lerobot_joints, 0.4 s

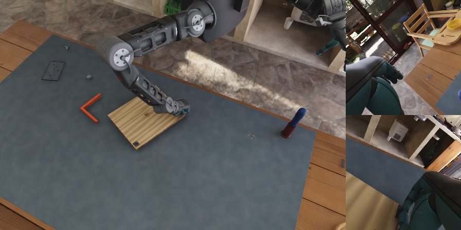R joints 34 104 -109 127 -36 19 46, 104 -342 26, 1 5 -100, 11 99 5, 0, tips 18 39 106, 19 56 107, 6 44 65, -10 42 57. L joints 67 23 -46 114 41 -114 57, 517 73 416, 0 0 -100, -100 0 0, 96, tips 15 12 123, 21 -106 124, 4 -106 125, -13 -107 122. Torso joints 383. Base. Camera 613 -894 1172, -39 38 -84, 70 72 0
{"right_j1.pos": 34.2, "right_j2.pos": 104.4, "right_j3.pos": -108.5, "right_j4.pos": 127.4, "right_j5.pos": -36.3, "right_j6.pos": 19.1, "right_j7.pos": 46.0, "right_grip.pos": 0, "right_thumb_x.pos": 17.9, "right_thumb_y.pos": 38.7, "right_thumb_z.pos": 105.9, "right_index_x.pos": 18.7, "right_index_y.pos": 55.9, "right_index_z.pos": 107.1, "right_middle_x.pos": 6.4, "right_middle_y.pos": 44.4, "right_middle_z.pos": 64.7, "right_ring_x.pos": -9.9, "right_ring_y.pos": 42.3, "right_ring_z.pos": 57.1, "left_j1.pos": 66.9, "left_j2.pos": 23.2, "left_j3.pos": -46.5, "left_j4.pos": 113.8, "left_j5.pos": 40.8, "left_j6.pos": -114.2, "left_j7.pos": 57.4, "left_grip.pos": 100, "left_thumb_x.pos": 15.1, "left_thumb_y.pos": 12.0, "left_thumb_z.pos": 123.1, "left_index_x.pos": 21.1, "left_index_y.pos": -105.7, "left_index_z.pos": 124.2, "left_middle_x.pos": 4.0, "left_middle_y.pos": -106.2, "left_middle_z.pos": 125.3, "left_ring_x.pos": -12.5, "left_ring_y.pos": -106.9, "left_ring_z.pos": 121.5, "t1.pos": 383.2, "forward.pos": 0.0, "left.pos": 0.0, "turn_left.pos": 0.0}

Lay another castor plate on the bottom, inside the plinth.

{"right_j1.pos": 34.5, "right_j2.pos": 103.7, "right_j3.pos": -109.1, "right_j4.pos": 126.7, "right_j5.pos": -35.7, "right_j6.pos": 18.8, "right_j7.pos": 45.4, "right_grip.pos": 0, "right_thumb_x.pos": 18.2, "right_thumb_y.pos": 41.5, "right_thumb_z.pos": 105.3, "right_index_x.pos": 19.3, "right_index_y.pos": 52.9, "right_index_z.pos": 105.4, "right_middle_x.pos": 6.4, "right_middle_y.pos": 44.2, "right_middle_z.pos": 65.0, "right_ring_x.pos": -9.9, "right_ring_y.pos": 42.4, "right_ring_z.pos": 57.0, "left_j1.pos": 66.9, "left_j2.pos": 23.2, "left_j3.pos": -46.4, "left_j4.pos": 113.8, "left_j5.pos": 40.8, "left_j6.pos": -114.2, "left_j7.pos": 57.4, "left_grip.pos": 100, "left_thumb_x.pos": 15.1, "left_thumb_y.pos": 12.0, "left_thumb_z.pos": 123.1, "left_index_x.pos": 21.1, "left_index_y.pos": -105.7, "left_index_z.pos": 124.2, "left_middle_x.pos": 4.0, "left_middle_y.pos": -106.2, "left_middle_z.pos": 125.3, "left_ring_x.pos": -12.5, "left_ring_y.pos": -106.9, "left_ring_z.pos": 121.5, "t1.pos": 383.2, "forward.pos": -0.1, "left.pos": 0.1, "turn_left.pos": 0.0}
